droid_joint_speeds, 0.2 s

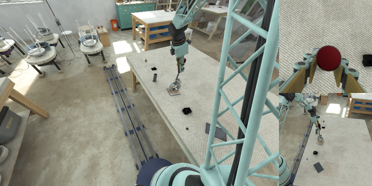R joints -11 34 102 -32 44 104, 821 25 310, 13 -35 -93, -94 -35 0, 35. Torso joints 155. Base. Head 12 50. Camera 55 226 820, 63 13 -77, 21 -98 0

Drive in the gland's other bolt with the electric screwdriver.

[0.00, 0.01, 0.00, 0.00, -0.01, 0.01, 0.89, 0.000, 0.000, 0.000, 0.00, 0.00, 0.00]
